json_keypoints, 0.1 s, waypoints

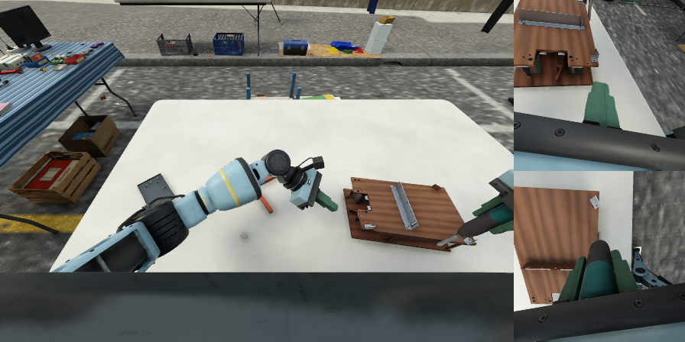R 324 -529 216, -4 -3 -100, -99 -13 4, 32. L 399 -215 139, -36 -81 -47, -91 41 0, 0. Base. Camera 153 0 612, 62 0 -78, 0 -100 0
{"right": {"points": [327.8, -525.1, 335.8, 349.5, -525.7, 214.9, 297.6, -532.5, 217.0]}, "left": {"points": [442.4, -118.1, 195.3, 389.6, -210.6, 139.2, 407.8, -218.9, 139.2]}, "base": [0.0, 0.0, 0.000]}

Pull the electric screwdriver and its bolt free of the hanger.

{"right": {"points": [347.7, -532.3, 337.9, 358.1, -534.7, 218.0, 338.2, -539.0, 218.1]}, "left": {"points": [443.4, -117.7, 194.1, 389.8, -210.1, 138.6, 408.1, -218.5, 138.5]}}
